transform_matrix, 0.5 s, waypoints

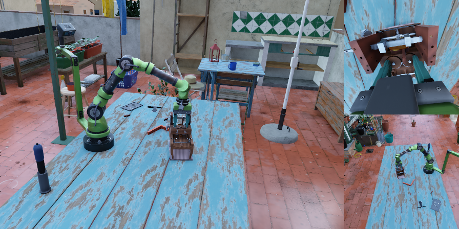R 374 -265 149, -1 1 -100, 86 -50 -2, 56. Camera -461 -1364 811, 53 75 -40, 83 -56 4
matrix: 0.504 0.863 -0.013 0.374 0.864 -0.504 0.014 -0.265 0.006 -0.018 -1.000 0.149; gripper: 0.056

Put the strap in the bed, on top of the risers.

matrix: 0.474 0.880 -0.010 0.381 0.880 -0.474 0.017 -0.261 0.010 -0.016 -1.000 0.206; gripper: 0.016
